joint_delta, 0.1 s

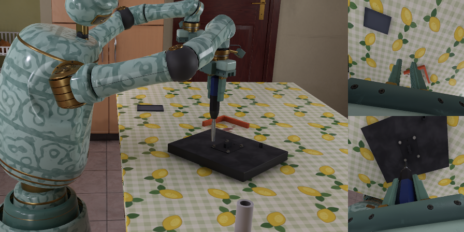R joints 126 25 -89 86 -117 123 -16, 568 -110 214, 0 0 -100, 57 -82 0, 31. L joints 142 54 -111 83 151 -124 -18, 570 380 231, 0 0 -100, 100 4 0, 20. Torso joints 161. Base. Camera 211 -1537 617, 15 94 -31, 99 -14 4

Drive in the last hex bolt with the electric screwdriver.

R500498500498500500500492
